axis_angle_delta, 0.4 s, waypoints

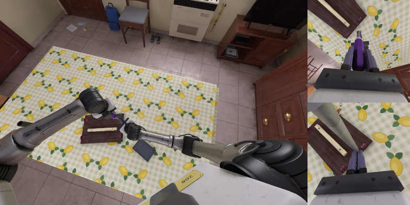R 442 92 107, 68 31 -67, 42 -91 1, 2. L 461 102 313, 1 0 -100, 12 -99 0, 29. Base. Camera 209 -27 875, 32 -17 -93, -48 -88 0

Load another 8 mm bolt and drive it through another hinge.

right position: 0.0 0.0 0.2; rotation: 0.45 -0.89 0.07 0.4; gripper: 0.0
left position: 0.0 0.0 0.1; rotation: -0.79 0.59 -0.15 0.1; gripper: 0.0
base: 0.0 0.0 0.0
